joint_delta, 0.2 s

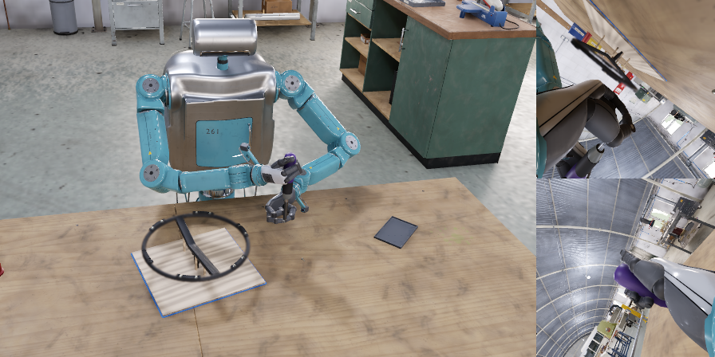R joints 60 6 -60 87 115 14 28, 576 155 325, 1 92 40, 100 -4 7, 0, tips 67 95 78, 21 31 75, 5 28 63. L joints 41 43 -58 113 -37 -20 -14, 585 100 127, 100 -1 7, 1 99 12, 0, tips 19 -41 106, 19 -54 108, 7 -45 63. Torso joints 219. Base. Camera 1859 -335 1093, -82 24 -52, 25 97 5

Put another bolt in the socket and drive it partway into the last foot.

R481492516492467484515500t497500502i501500491m501505495 L500500502502497500498500t500496497i501503498m500500500
